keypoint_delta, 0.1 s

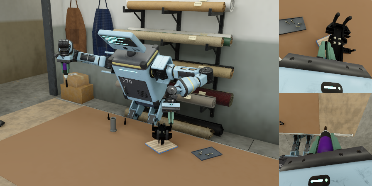R -561 511 2055, 0 100 -2, -95 0 31, 34. L 202 688 1527, -4 67 -74, -100 0 6, 6. Base. Camera 822, 0 31 95, 100 -2 0

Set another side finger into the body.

R500499500468500511533500490 L500505500506500500494500500 B500500500
